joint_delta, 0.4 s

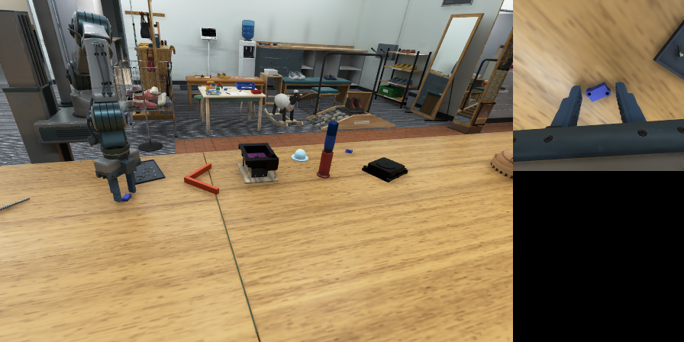R joints 67 56 -11 71 11 53 -41, 241 -611 20, 0 0 -100, 63 78 0, 43. Torso joints 454. Base. Camera 388 -1334 458, 29 83 -47, 95 -30 6

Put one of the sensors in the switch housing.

R501505501500501495500494 B500500500
